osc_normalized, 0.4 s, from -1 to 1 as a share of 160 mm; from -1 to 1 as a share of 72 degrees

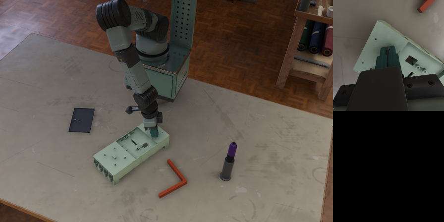R 329 127 86, -7 16 -99, 95 31 -2, 6. Camera 1345 531 1347, -66 -23 -72, -37 93 4

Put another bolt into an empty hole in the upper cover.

[-0.006, -0.006, -0.006, 0.000, 0.000, 0.000, 1.00]
